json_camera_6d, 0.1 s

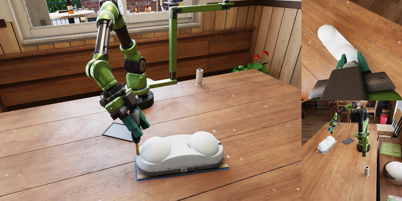R -29 88 636, 57 81 13, -46 45 -76, 35. Camera 556, -5 -87 -49
{"arm": {"position": [-0.029, 0.088, 0.636], "rotation": [0.679, -0.375, -0.631, -0.461, 0.452, -0.764], "gripper": 0.035}}

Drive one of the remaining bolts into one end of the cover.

{"arm": {"position": [-0.029, 0.091, 0.638], "rotation": [0.678, -0.377, -0.631, -0.462, 0.449, -0.765], "gripper": 0.000}}
